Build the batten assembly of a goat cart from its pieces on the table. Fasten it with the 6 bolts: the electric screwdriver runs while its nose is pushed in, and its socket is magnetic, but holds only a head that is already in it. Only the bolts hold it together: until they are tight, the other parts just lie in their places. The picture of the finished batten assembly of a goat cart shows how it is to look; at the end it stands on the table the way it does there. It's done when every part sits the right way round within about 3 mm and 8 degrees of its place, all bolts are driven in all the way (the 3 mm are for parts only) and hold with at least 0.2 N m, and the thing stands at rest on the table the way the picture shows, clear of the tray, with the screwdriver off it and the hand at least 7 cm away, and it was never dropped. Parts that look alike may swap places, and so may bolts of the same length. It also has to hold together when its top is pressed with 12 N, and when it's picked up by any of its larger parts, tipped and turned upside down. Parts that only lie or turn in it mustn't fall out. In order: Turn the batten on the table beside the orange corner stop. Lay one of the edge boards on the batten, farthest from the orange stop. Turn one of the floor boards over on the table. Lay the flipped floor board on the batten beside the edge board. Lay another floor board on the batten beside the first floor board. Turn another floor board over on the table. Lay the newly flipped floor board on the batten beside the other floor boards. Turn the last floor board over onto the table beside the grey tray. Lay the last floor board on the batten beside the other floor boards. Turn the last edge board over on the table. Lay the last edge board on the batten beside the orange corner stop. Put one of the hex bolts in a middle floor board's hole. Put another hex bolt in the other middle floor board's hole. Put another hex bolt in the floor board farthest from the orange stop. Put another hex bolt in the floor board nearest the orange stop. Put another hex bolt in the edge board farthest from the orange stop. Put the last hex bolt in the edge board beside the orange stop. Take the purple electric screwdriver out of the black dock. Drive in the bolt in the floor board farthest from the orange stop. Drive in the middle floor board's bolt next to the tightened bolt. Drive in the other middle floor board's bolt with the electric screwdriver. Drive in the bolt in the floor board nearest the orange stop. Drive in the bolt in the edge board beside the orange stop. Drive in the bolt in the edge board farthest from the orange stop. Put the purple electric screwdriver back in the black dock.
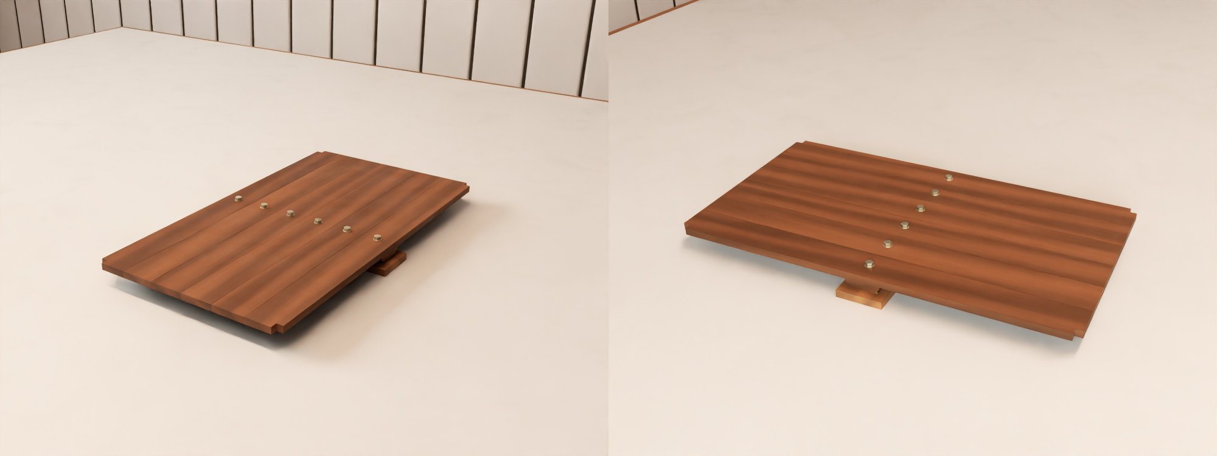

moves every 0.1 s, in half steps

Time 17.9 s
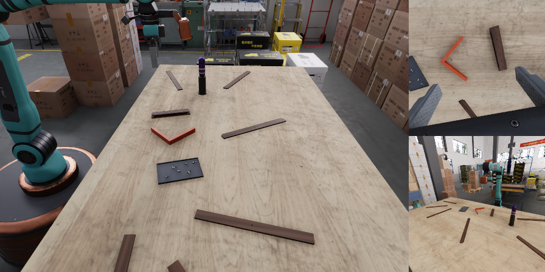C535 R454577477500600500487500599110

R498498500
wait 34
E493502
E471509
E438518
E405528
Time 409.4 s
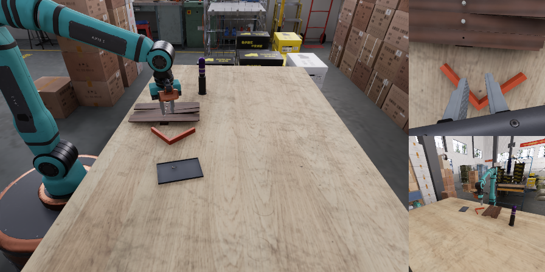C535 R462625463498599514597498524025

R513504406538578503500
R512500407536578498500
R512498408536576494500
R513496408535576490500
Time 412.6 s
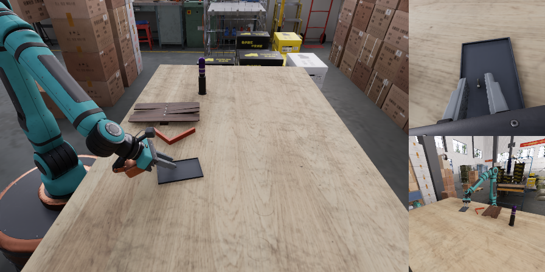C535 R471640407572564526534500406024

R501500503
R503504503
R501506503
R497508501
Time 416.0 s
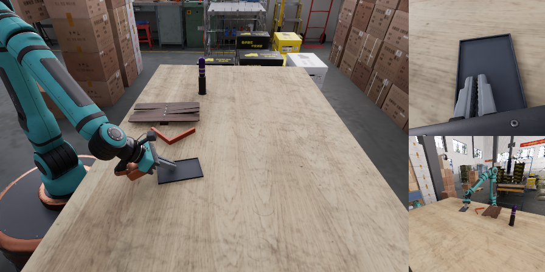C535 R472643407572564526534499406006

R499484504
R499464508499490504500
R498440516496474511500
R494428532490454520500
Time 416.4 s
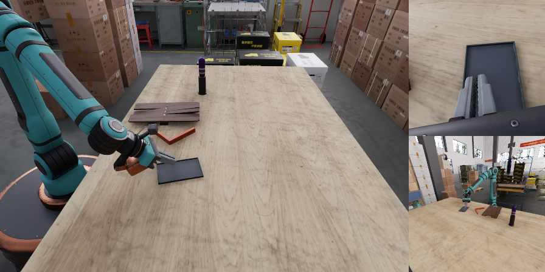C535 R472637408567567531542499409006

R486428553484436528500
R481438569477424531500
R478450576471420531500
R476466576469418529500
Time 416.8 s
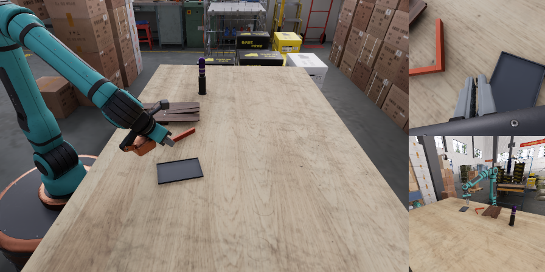C535 R469627420538582543577498436006

R477478577467418523500
R477486577464418519500
R478490575462418514500
R477494570461420510500
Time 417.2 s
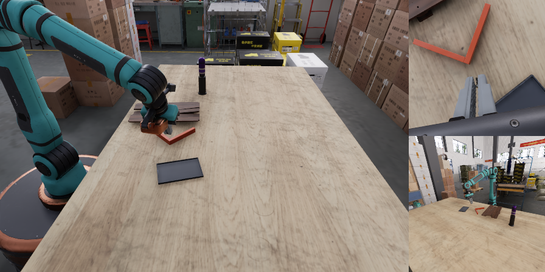C535 R466625433508594534598499480006

R478496566460420505500
R481498563460420500500
R481498566460420493500
R482498569463420488500
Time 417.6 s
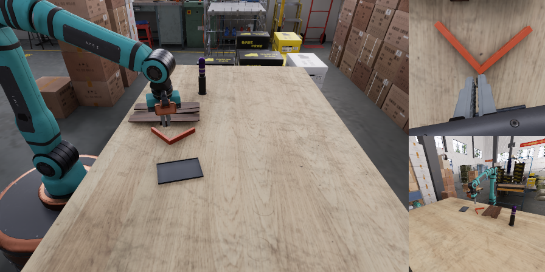C535 R463625444498599510596499529006

R483498572465420483500
R484496571465420479500
R480498573468422474500
R478498575472422471500
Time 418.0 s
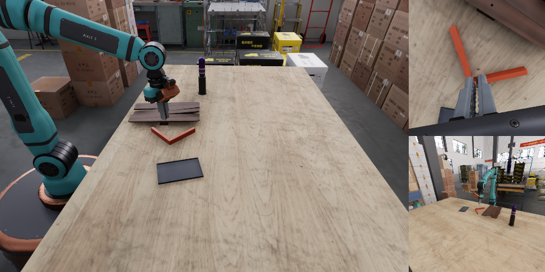C535 R460625457510599490571500571006

R476502575475422467500
R475508578479420465500
R475514583486420461500
R474524584491424462500
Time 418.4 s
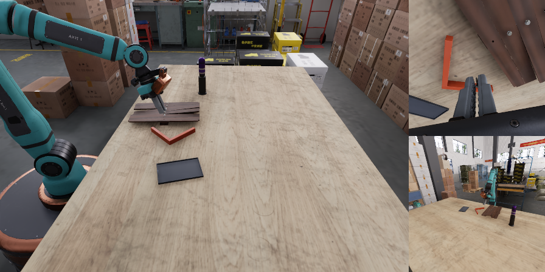C535 R456626471537592489529500596006

R475542576496432465500
R481550556500448473500
R490548532502468484500
R497532512
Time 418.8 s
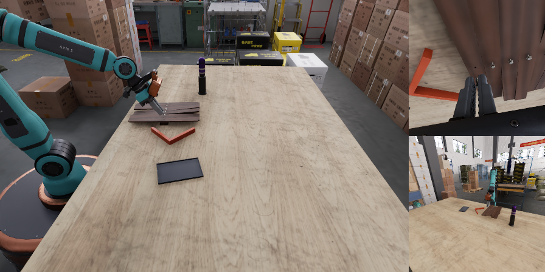C535 R453634481552585500500500600006

R500518502
hold
hold
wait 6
R498498500498500500500
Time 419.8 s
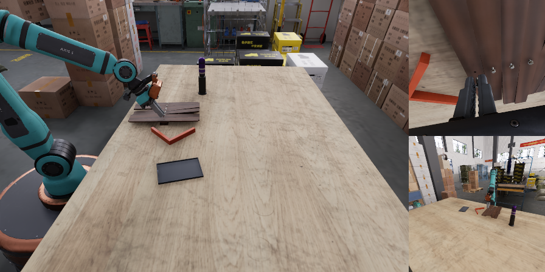C535 R453636481552585501500499600006

hold
R494502498
R492506498500500502500
R492510498
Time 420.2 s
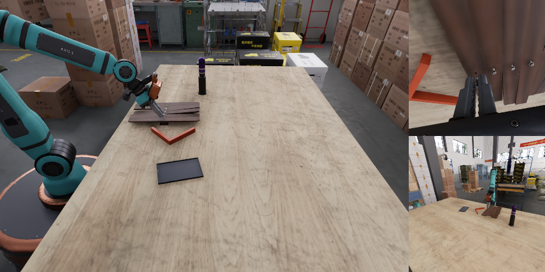C535 R452636480552586500500500600006

R496510498
R500508498
R500504500
R500502502
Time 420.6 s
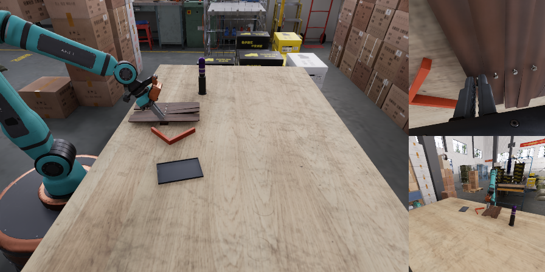C535 R452638480551586500500500600006

R498500504
R496500502
R494498500
R496498496
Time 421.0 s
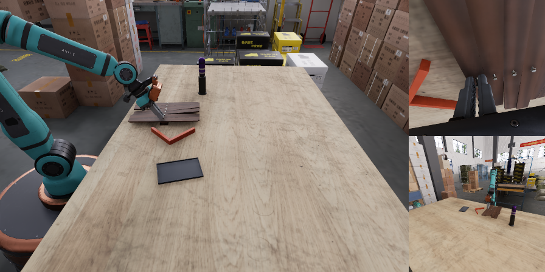C535 R452639481551586500500500600006

R500498496
R502500498
R504500502
R500500504
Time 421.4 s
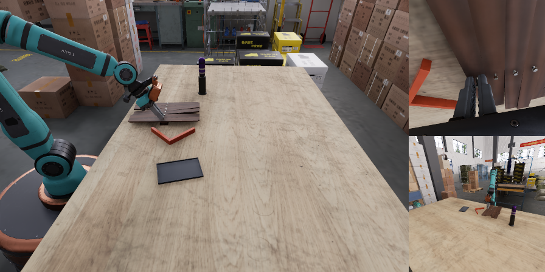C535 R452639480551586500500500600006

R498500504
R494500500
hold
R498498496
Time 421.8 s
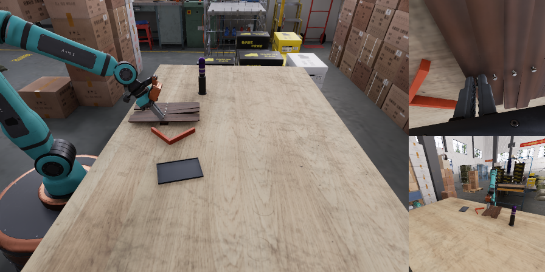C535 R452639481551586500500500600006

R502498496
R502500498
hold
R498502502
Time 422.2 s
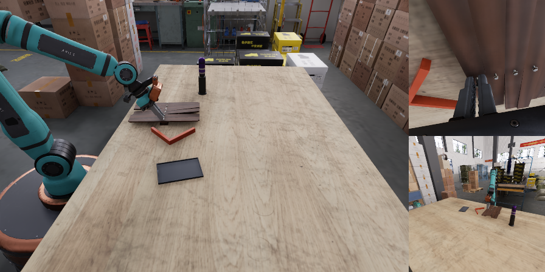C535 R452639480551586500500500600006

hold
hold
hold
hold
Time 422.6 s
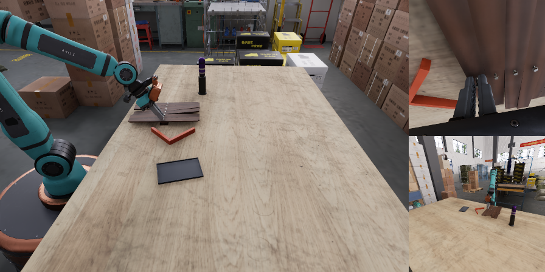C535 R452639480551586500500500600006

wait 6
R498504502
hold
hold
hold
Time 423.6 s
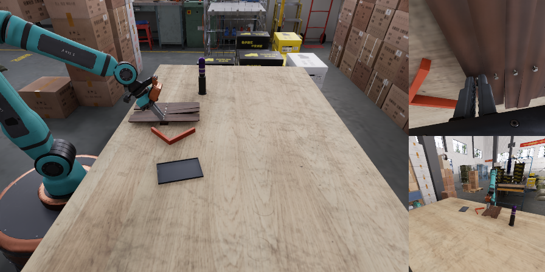C535 R452639480552586500500500600006

hold
hold
hold
hold
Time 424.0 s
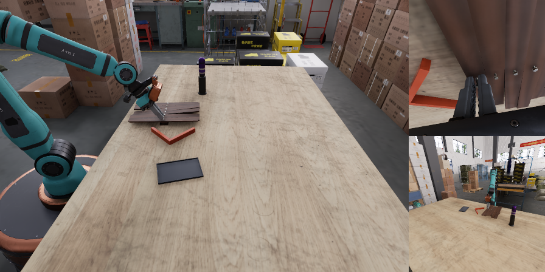C535 R452639480552586500500500600006

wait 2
R498502502
R496498502
R496494502
R498494502
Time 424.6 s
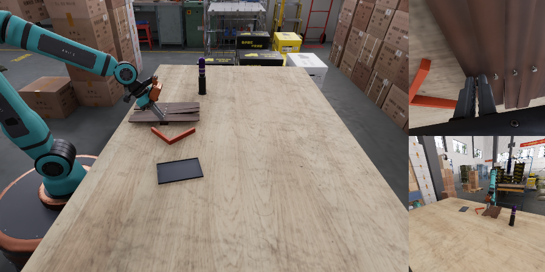C535 R452639480551586500500500600006

R500496502
R500500502
R498502502
R496500498
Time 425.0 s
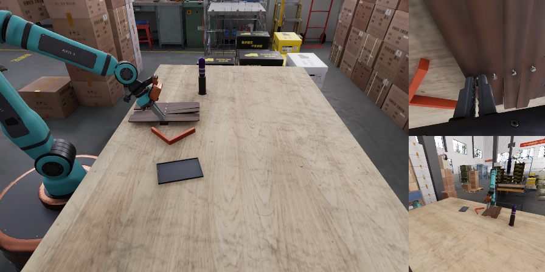C535 R452639481551586500500500600006

R496498496
R498498496
R502498498
R502498502
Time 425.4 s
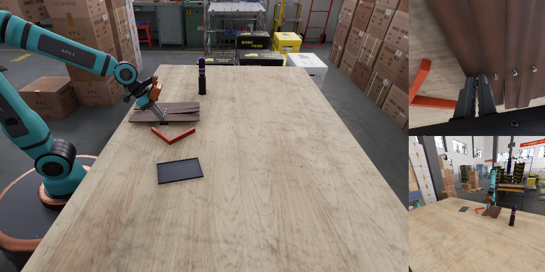C535 R452639480551586500500500600006

R500498504
hold
R494498500
hold
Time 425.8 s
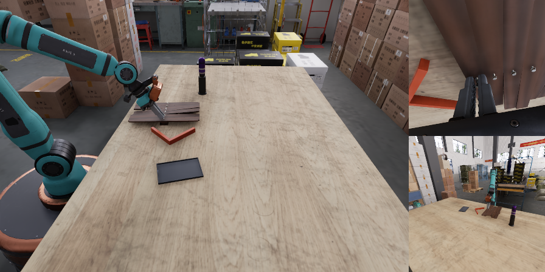C535 R452639481551586500500500600006

R496498496
R502500498
hold
hold
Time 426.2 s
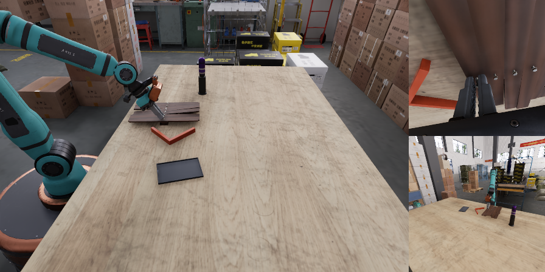C535 R452639480551586500500500600006

R498502500
hold
hold
hold
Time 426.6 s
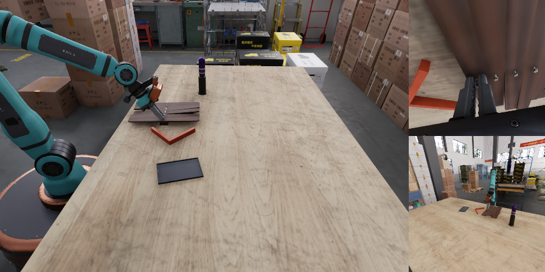C535 R452639480551586500500500600006

hold
hold
hold
hold
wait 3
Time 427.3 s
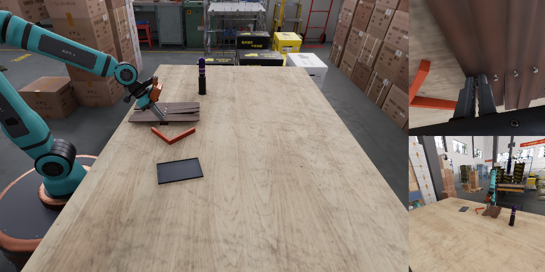C535 R452639480551586500500500600006

R498498500500500500514
R498498500500500500504
hold
hold
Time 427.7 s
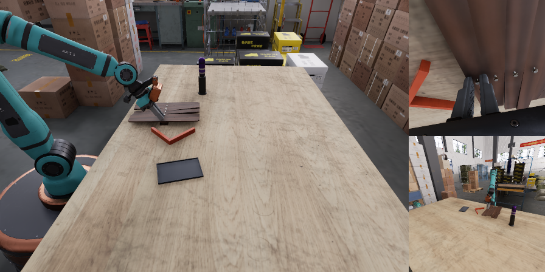C535 R452639480551586500500500600010

hold
hold
hold
hold
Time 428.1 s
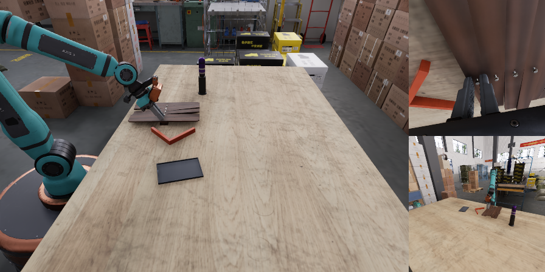C535 R452639480551586500500500600010

hold
hold
hold
hold
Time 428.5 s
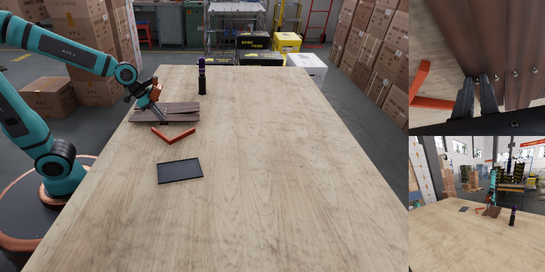C535 R452639480551586500500500600010

hold
hold
hold
hold
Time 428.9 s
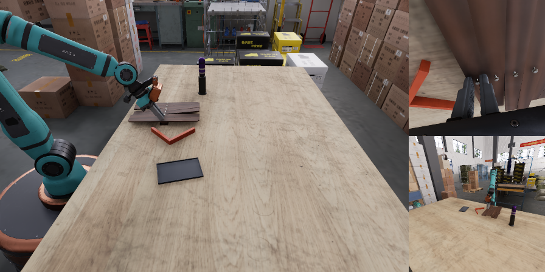C535 R452639480551586500500500600010

hold
hold
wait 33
R498490500
R498476500
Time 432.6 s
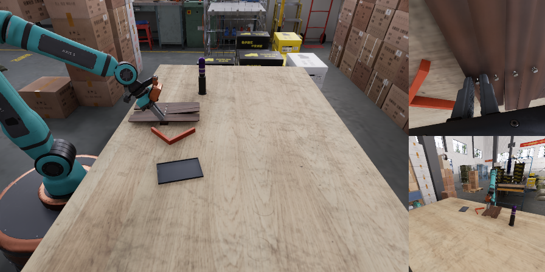C535 R452639480551586500500500600010

R500450500
R504424500500500502540
R510398504500500506540
R510382508500500510540
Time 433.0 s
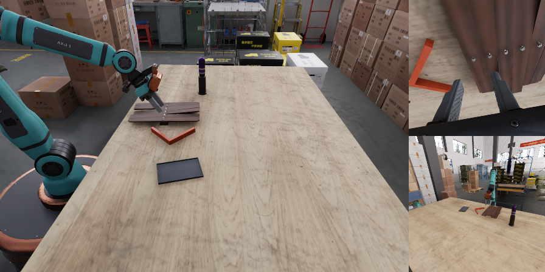C535 R453628481550587500500500600042

R512374514500500514528
R512372520500500516500
R516374528500500516500
R520374538500500518500
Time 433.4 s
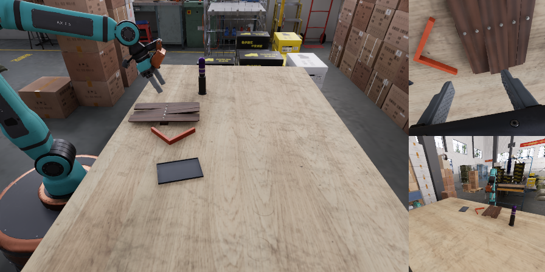C535 R456603485541591500500500600070

R526382552500500518500
R536390568500500520500
R548416588500500520500
R558440602500500520500
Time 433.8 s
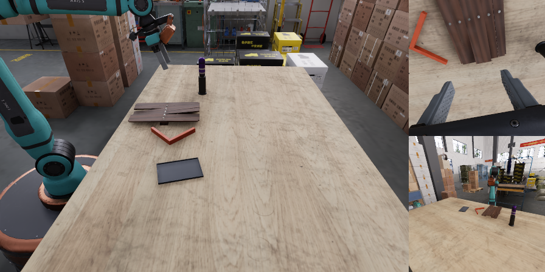C535 R461586495532595500500500600070

R564468612500500520500
R564486616502500520500
R562498616502500520500
R560504614502500520500
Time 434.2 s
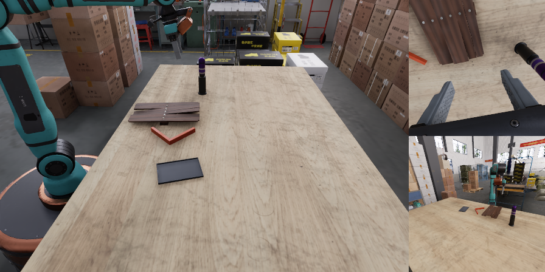C535 R474583517518598500500500600070

R560506612500500520500
R562508610500500518500
R564512612502500516500
R564514614502500514500
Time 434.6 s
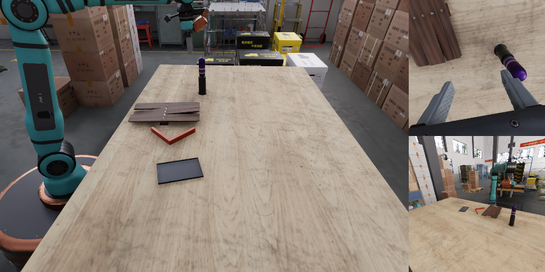C535 R485585537507600500500500600070

R558522604502500512500
R548530592500500510500
R532536564502500508500
R516534534
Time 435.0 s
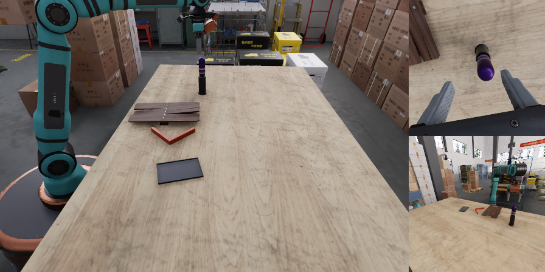C535 R493590553501600500500500600070

R504522512502500502500
hold
hold
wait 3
E500499
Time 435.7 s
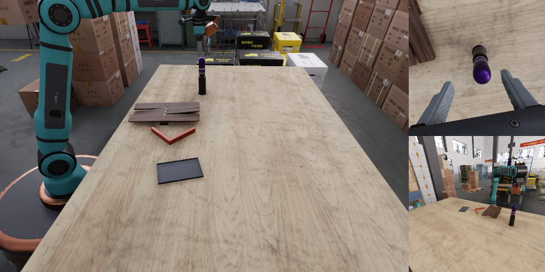C535 R494593554500600501500499600070

E500486
E500458
E500424
E500397
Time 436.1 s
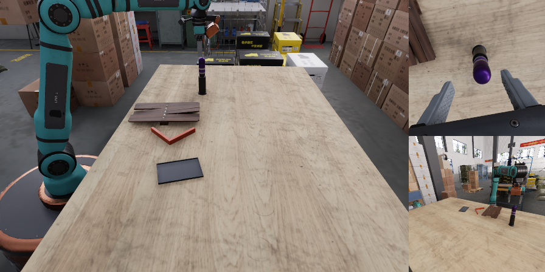C535 R494593554500600501500499600070

E500389
E500403
E500435
hold
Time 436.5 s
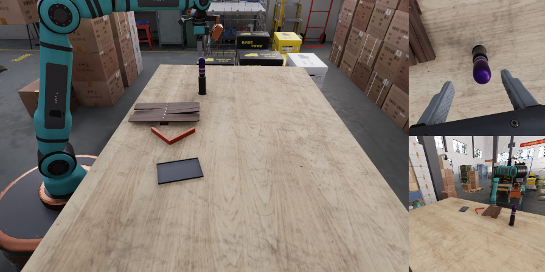C535 R494593553500600501500499600070

hold
hold
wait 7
R500502498
R504512500
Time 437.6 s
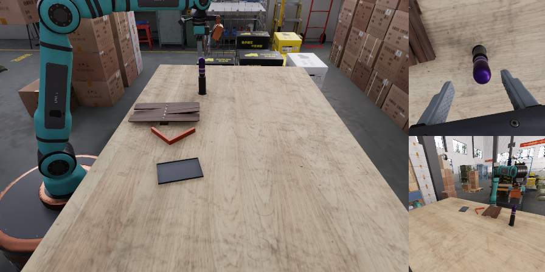C535 R494593554500600501500499600070

R506530504500500500495
R506550506
R504566508500500500488
R502576506
